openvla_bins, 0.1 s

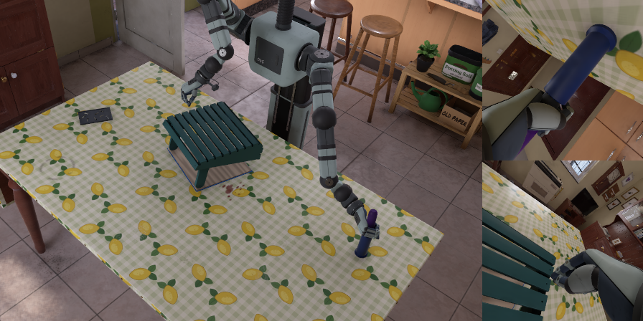R -215 -239 1998, -8 72 69, -98 6 -17, 0, tips 13 40 103, 20 41 105, 5 40 104, -8 36 47. L 501 259 1697, 92 35 -14, 36 -72 59, 0, tips 30 -51 87, 17 -30 62, 4 -30 62, -8 -27 59. Base. Camera 1449, 7 -72 -69

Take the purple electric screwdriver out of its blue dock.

128 128 128 128 128 128 0 128 128 128 128 128 128 128 128 128 128 128 128 128 125 125 128 128 128 0 128 128 128 128 128 128 128 128 128 128 127 127 128 128 128
